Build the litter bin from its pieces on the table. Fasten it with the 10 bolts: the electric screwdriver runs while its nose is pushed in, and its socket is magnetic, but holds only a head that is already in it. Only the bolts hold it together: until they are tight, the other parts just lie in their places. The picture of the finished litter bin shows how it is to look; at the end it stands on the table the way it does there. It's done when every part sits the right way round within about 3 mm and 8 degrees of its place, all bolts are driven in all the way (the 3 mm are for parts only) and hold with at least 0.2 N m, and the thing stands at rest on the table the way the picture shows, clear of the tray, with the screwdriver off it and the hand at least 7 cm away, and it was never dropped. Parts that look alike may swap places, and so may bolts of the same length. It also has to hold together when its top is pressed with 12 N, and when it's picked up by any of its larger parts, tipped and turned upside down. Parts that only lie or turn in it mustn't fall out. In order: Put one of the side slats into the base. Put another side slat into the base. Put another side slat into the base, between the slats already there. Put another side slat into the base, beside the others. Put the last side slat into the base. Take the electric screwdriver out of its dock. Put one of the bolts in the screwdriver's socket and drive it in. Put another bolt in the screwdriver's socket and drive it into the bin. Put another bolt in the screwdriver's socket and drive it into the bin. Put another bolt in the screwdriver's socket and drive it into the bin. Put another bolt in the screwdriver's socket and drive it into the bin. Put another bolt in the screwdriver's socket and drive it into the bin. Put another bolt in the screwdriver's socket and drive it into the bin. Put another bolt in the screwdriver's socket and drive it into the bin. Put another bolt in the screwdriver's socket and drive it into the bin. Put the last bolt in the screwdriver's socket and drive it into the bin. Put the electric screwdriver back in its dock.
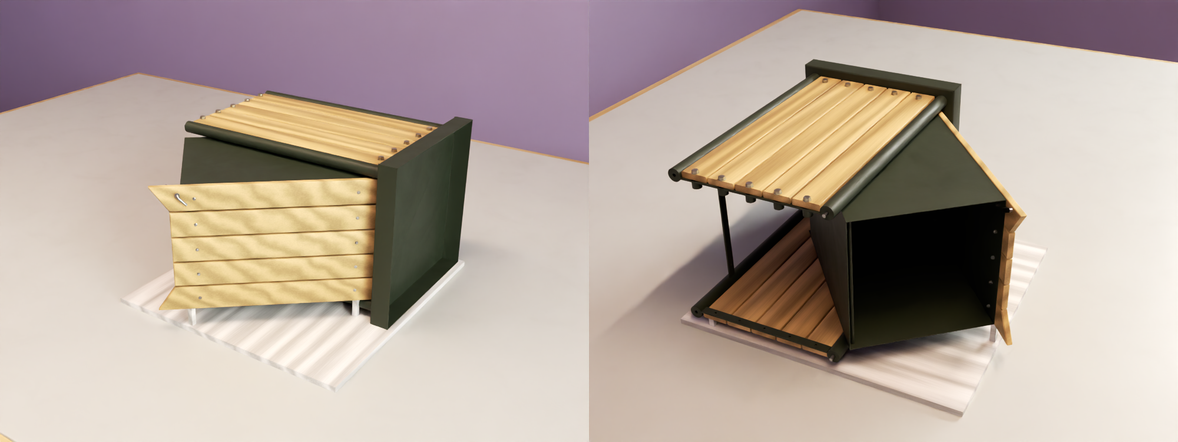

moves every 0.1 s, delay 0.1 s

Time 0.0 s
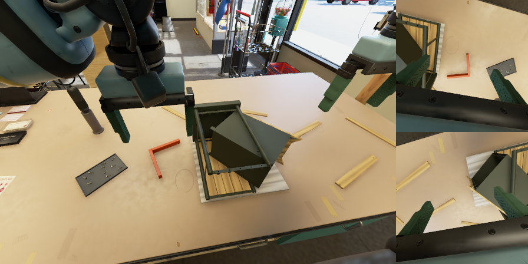C544 R581547318500600500401500484110e626494256 L480553302499600500401499484110e410521280 E491545

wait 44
R500501500 L500501500
Re501496501
R500501500e501491501 L500501500
Re501488501
R500502500e501488502 Le498493498
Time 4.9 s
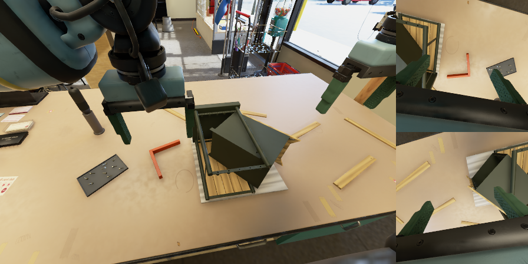C544 R581551320500600500401500484110e626494257 L480557303499600500401499484110e409522280 E491545

Re501486502 Le498491498
Re500484502 Le498490497
Re500484502 Le498489497
Re500484503 Le498489496
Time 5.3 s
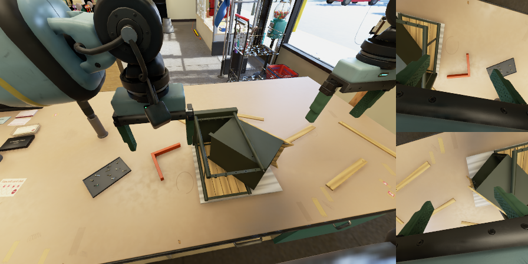C544 R580560322500600500401500484110e626496261 L479565306499600500401499484110e408527282 E491545

R500500500e499485502 Le499489496
Re499487502 L500500500
R500499500 L500500500
Re500493500 L500498500
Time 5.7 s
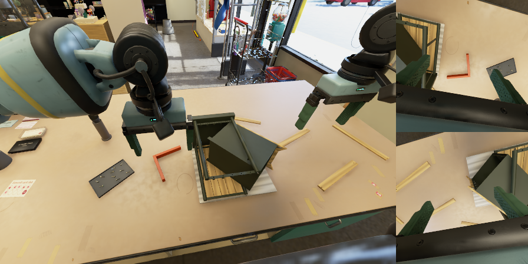C544 R580568325500600500401500484110e625499265 L479573309499600499401499484110e407531284 E491545

hold
hold
hold
R500499500
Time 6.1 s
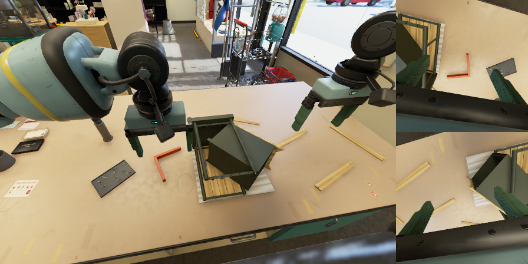C544 R580570327500600500401500484110e624500266 L479575310499600499401499484110e407532284 E491545

hold
hold
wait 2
E510509
E527523
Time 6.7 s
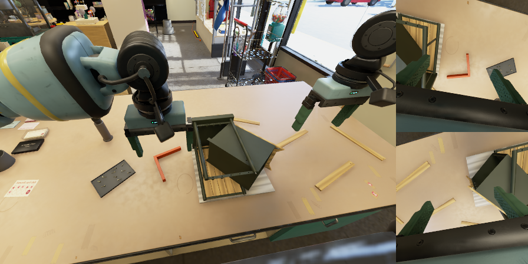C545 R580569326500600500401500485110e625499265 L479575310499600500401499485110e408531285 E492545

E538532
E532527
hold
hold
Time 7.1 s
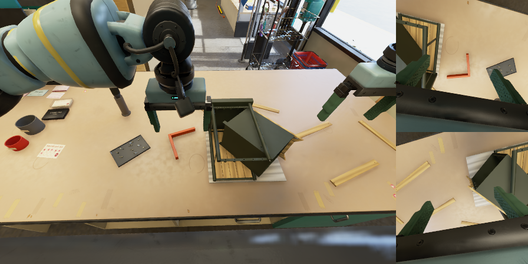C551 R592567317500600500400500498110e628497250 L490573314499600500400499498110e415529298 E499551

hold
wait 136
R501500500
R503499500
R506497500501501500500
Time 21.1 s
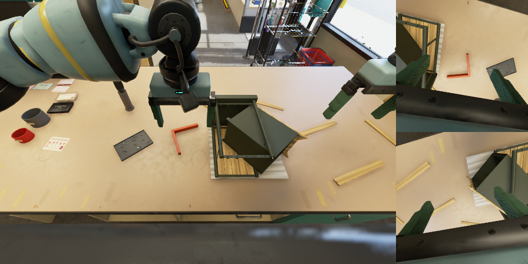C552 R593567315500600500400500499110e629497249 L491572314499600500400499499110e416529299 E500552

R509496500501502499500
R512495500501503499500e501498493
R516494500502503499500
R518493499502504499500
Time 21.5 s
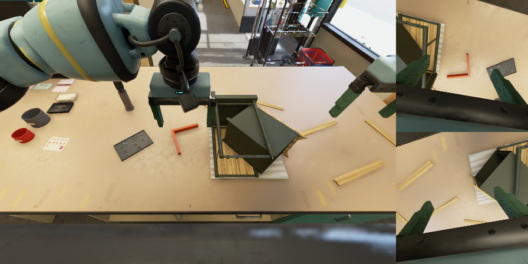C552 R597565315501600501400501502110e630497246 L491572314499600500400499499110e416529299 E500552

R521492498502504499500e504500487
R524492498503505499500
R526491497503505498500e505501485
R528491495502506499500
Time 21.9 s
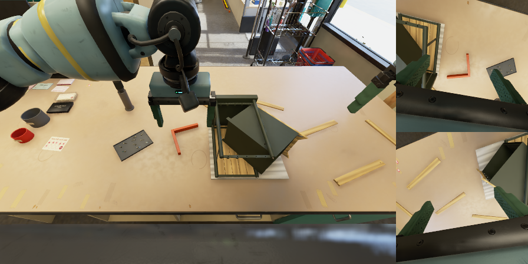C552 R606561315502600505400502508110e632498240 L491572314499600500400499499110e416529299 E500552

R529491494502506499500e506503483
R531493493503506499500
R532493492503506499500e507506481
R532494490502507500500
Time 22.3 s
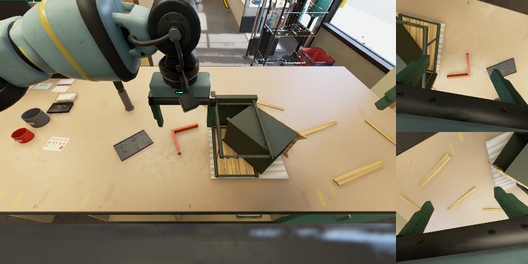C552 R619558312504599509402503517110e635500233 L491572314499600500400499499110e416529299 E500552

R532495489502507500500e506509482
R532498488502507501500
R531500487502506501500
R530502487501506501500
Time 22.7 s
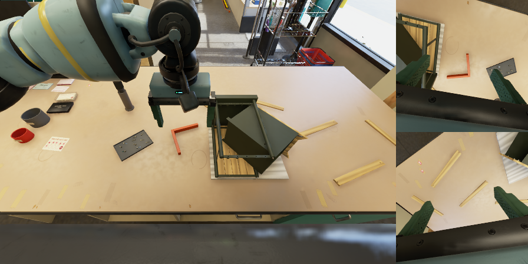C552 R633556308504599512404501528110e639505225 L491572314499600500400499499110e416529299 E500552

R528505486501506502500
R526506487501505502500e507519487
R524508488500504503500e508522490
R522511489500504503500e507521493
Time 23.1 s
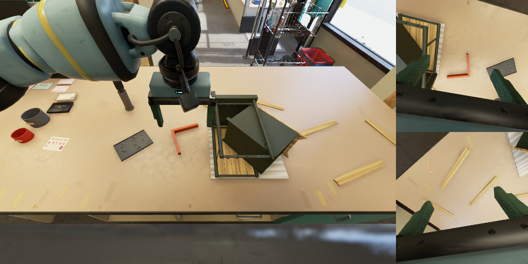C552 R646557302502599514407497536110e642512218 L491572314499600500400499499110e416529299 E500552

R519513491500504503500e506520494
R516514493499503503500e505522497
R514514494499502503500e505521500
R512515496499501503500e504521501
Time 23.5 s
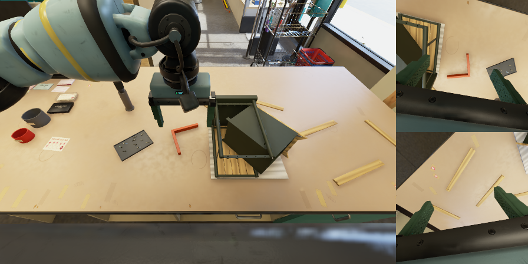C552 R655563298498599514409492541110e644522216 L491572314499600500400499499110e416529299 E500552

R510513499499500503500e503519504
R507515501498499503500e503519507
R505513503e503517508
R504511504499499501500
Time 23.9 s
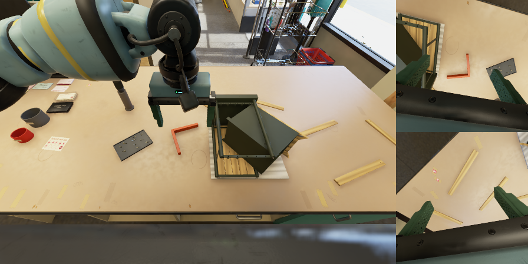C552 R659569297493599512410488541110e646530217 L491572314499600500400499499110e416529299 E500552

R502511505498498502500e501514512
R501508507498497501500
R500506509498497500500
R501502509498497500500
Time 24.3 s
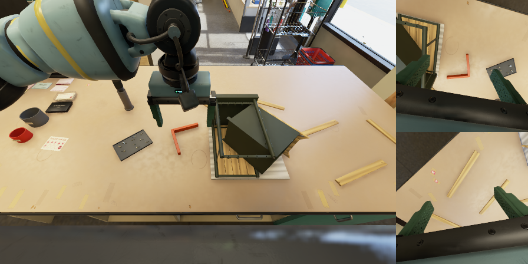C552 R660572299490599509409487538110e647534221 L491571313499600499400499499110e416528299 E500552

R500504509498497500500
R499501509498497499500e499503513
R499499509498497498500
R500497509498497498500e499499512
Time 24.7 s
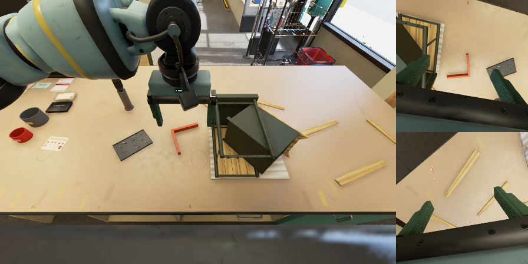C552 R660574303490599506407489535110e646538228 L491571314499600500400499499110e416528299 E500552

R500498508498498498500 Le500503501
R501494508499498498500e499496510
R500496507498497498500 Le500504501
R502490506500498497500e499489507
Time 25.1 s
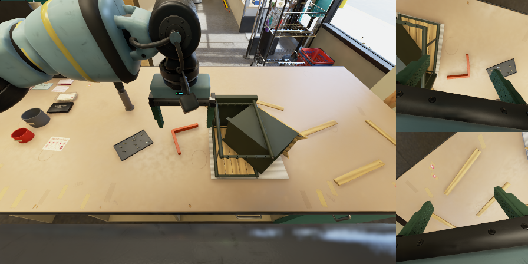C552 R660574308493600504405492531110e645540235 L491573315499600500400499499110e416529299 E500552

R500500505497498497500 L499506499e500507502
R502491506e499490506
R500498504498499498500 Le500508502
R501490503500499498500e499489502
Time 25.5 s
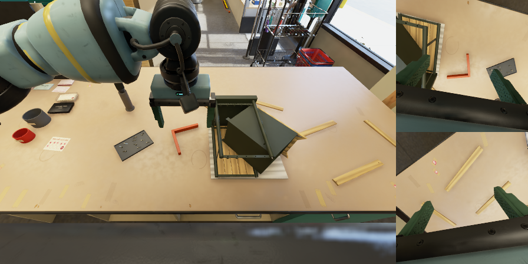C552 R660573310496600500404497529110e645540239 L491575315499600499400499499110e416530300 E500552

R500500502498498498500 Le500508503
R502492503e500491501
R500502501498500499500 Le500508503
R500494502e500492500
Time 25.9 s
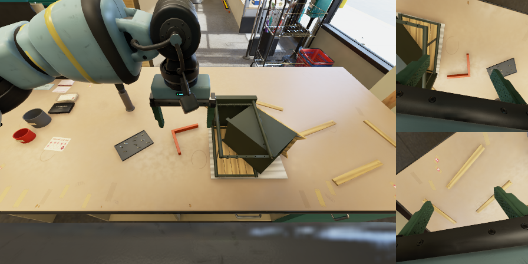C552 R661571312499600499404499527110e644539241 L491575315499600499400499499110e416531300 E500552

R500504500 Le500507502
Re500494498
Le500507502
Re500495498
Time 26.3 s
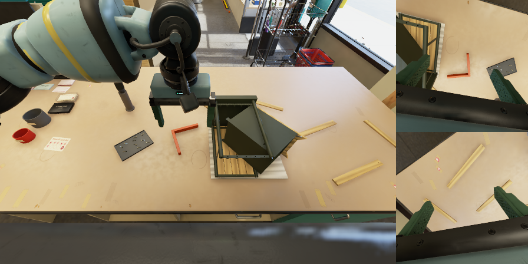C552 R661569312500600499404500527110e644537241 L491574315499600499400499499110e416530300 E500552

Le500506502
Re500496498
Le500507502
B500500501
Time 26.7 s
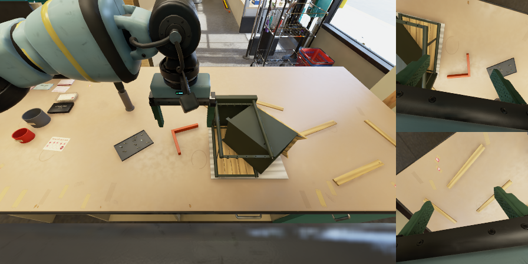C552 R661569311500600499404500527110e644537241 L491574314499600499400499499110e416530300 E500552

B500500506
B501500515
B501499524
B502499533
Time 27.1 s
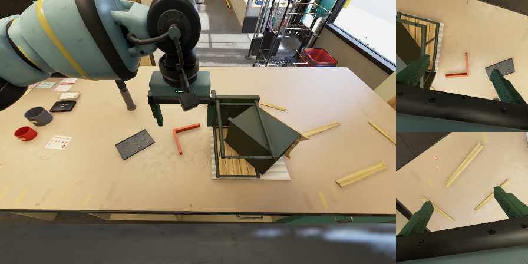C552 R661567311500600500404500527110e644537242 L491572314499600500400499499110e415529299 E500552

B502499542
B502499550
B502498557
B503498563
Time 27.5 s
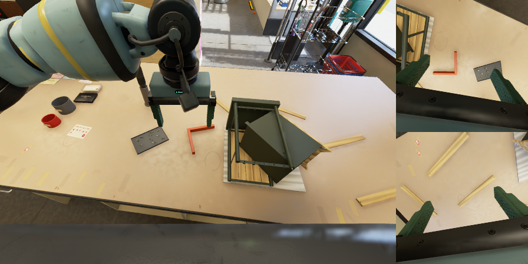C552 R661567311500600500404500527110e644537241 L491572314499600500400499499110e416529299 E500552

B504498568
B504499572
B504499576
B503498579
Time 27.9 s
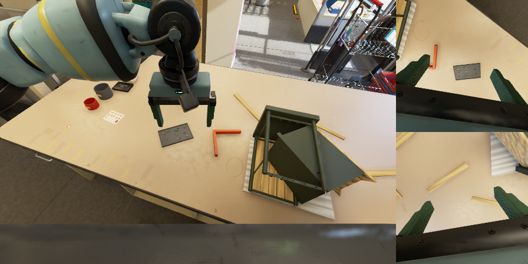C552 R661568311500600499404500527110e643537245 L491572314499600500400499499110e414529297 E500552

B503498581
B504498580
B504498579
B504498578
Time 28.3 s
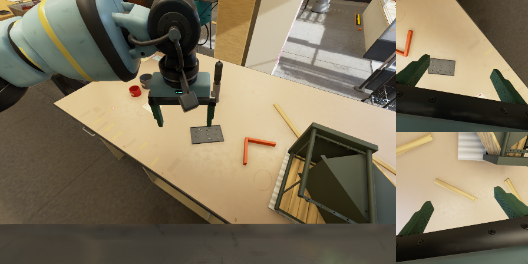C552 R661567311500600499404500527110e644537241 L491572314499600500400499499110e416529299 E500552

B504498575
B503498570
B503499565
B503499560
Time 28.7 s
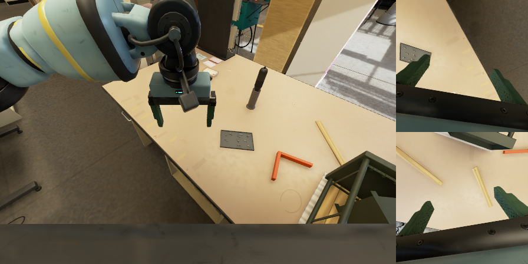C552 R661567311500600499404500527110e643537244 L491572314499600500400499499110e414529297 E500552

B503499553
B502499546
B501499537
B501499529
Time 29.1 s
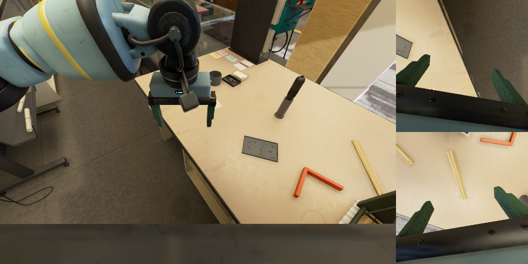C552 R661567311500600499404500527110e644537240 L491572314499600500400499499110e416529299 E500552

B501499520
R500500500 B501500510
hold
hold
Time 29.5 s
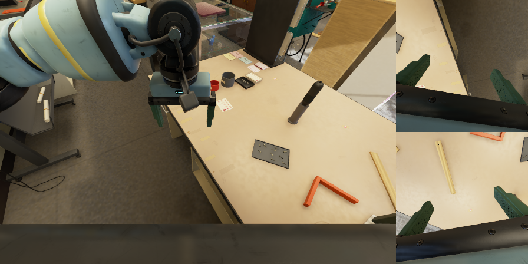C552 R661567311500600499404500527110e644537240 L491572314499600500400499499110e416529299 E500552

hold
hold
hold
hold
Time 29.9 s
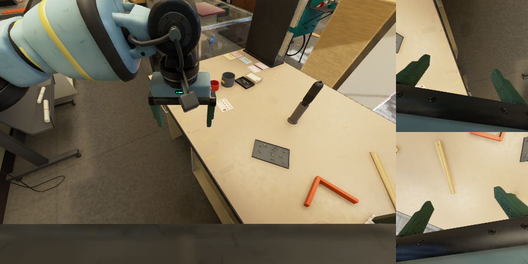C552 R661567311500600500404500527110e644537241 L491572314499600500400499499110e416529299 E500552

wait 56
R501503500500500500497 L497500500500499500497
R503508500 L491501500500498500500
R507518499500500500489 L480502500500496500493
R511529498 L467504500500493500500
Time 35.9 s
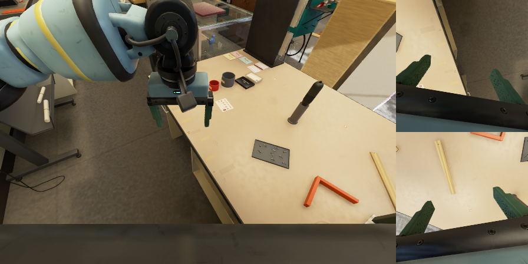C552 R662569311500600499404500527107e644537240 L489572314499600500400499498107e415529299 E500552

R513537498500500500489 L457504500500491500491
R515541497 L453503499500490500500
R515542497500501500490 L452503498500489500492
R515542497 L453504497500489500500
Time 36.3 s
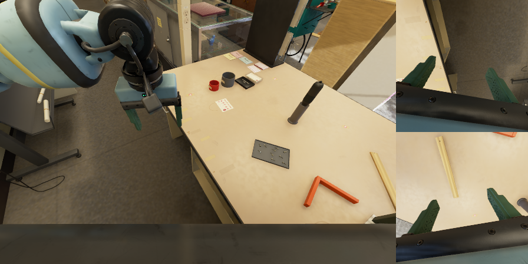C552 R668587310500600499404500527081e645541238 L469574314500600500401500483084e394532290 E500552

R514542497501500499490 L453504498499490500492e462502474
R513542497501500499500 L453504498499490501500
R513542497500501500490 L453503497500489501491
R513541499 L454504496500489500500
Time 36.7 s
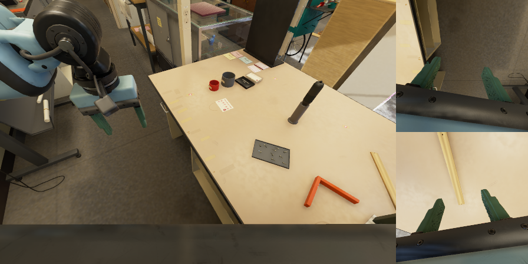C552 R674605309500600499404500528060e645544239 L449575312499600500405499467068e378533278 E500552

R512539499 L456504497500490500493
R507535499e497506508 L459504498500491500500
R503528499 L466503498500492501497e482501476
R502519499 L476502499500494501500
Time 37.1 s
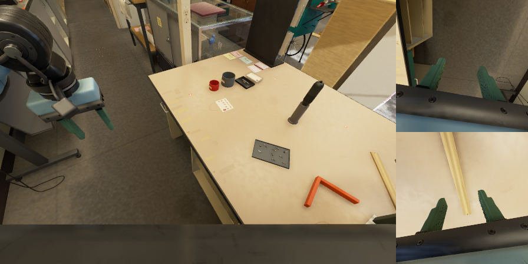C552 R678620308500600499404500529057e644547242 L432577310500600500411500455059e369535267 E500552

R501512499500500500503 L486500500500497500500
hold
R500501500500500499496
hold
